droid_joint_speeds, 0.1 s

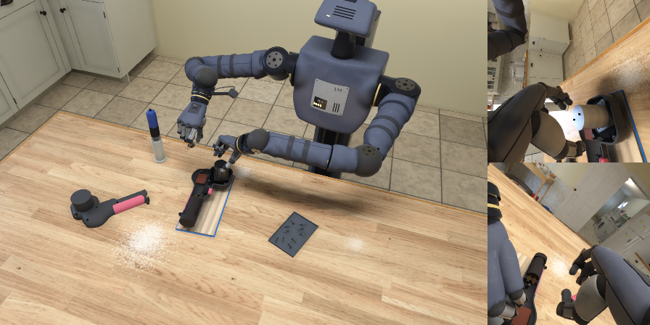R joints 44 73 -24 126 61 -69 35, 521 -311 198, 30 4 -95, 94 16 30, 14, tips 17 26 106, 17 68 108, 6 43 74, -10 41 66, -21 39 60. L joints 85 -1 -85 77 108 -49 -82, 470 -246 113, 37 -45 -81, 75 66 -2, 64, tips 15 -7 124, 24 -86 125, 6 -86 126, -10 -40 66, -21 -39 60. Torso joints 546. Base. Camera 1253 250 1016, -63 -33 -70, -47 88 0

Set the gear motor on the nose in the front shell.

[0.00, 0.00, 0.00, 0.00, 0.00, 0.00, 0.00, 0.84, 0.000, -0.011, 0.021, -0.010, 0.019, 0.030, 0.000, 0.000, 0.000, 0.000, 0.000, 0.000, 0.000, 0.000, 0.000, 0.00, 0.00, 0.00, 0.00, 0.00, 0.00, 0.00, 0.33, 0.000, 0.000, 0.000, 0.000, 0.000, 0.000, 0.000, 0.000, 0.000, 0.000, 0.000, 0.000, 0.000, 0.000, 0.000, 0.000, 0.000, 0.000, 0.00]
